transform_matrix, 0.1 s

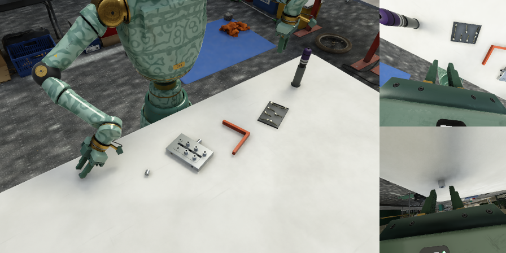R 346 -555 36, 0 -71 -71, 100 0 0, 32. L 400 360 267, 0 0 -100, 30 -95 -1, 24. Base. Camera 1048 -539 911, -56 37 -74, 55 83 0
right matrix: 0.000 1.000 -0.004 0.346 0.707 -0.003 -0.707 -0.555 -0.707 -0.003 -0.707 0.036; gripper: 0.032
left matrix: 0.955 0.297 -0.003 0.400 0.297 -0.955 0.004 0.360 -0.002 -0.005 -1.000 0.267; gripper: 0.024
base: 0.000 0.000 0.000

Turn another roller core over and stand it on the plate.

right matrix: -0.002 1.000 0.001 0.346 0.704 0.002 -0.710 -0.555 -0.710 0.000 -0.704 0.030
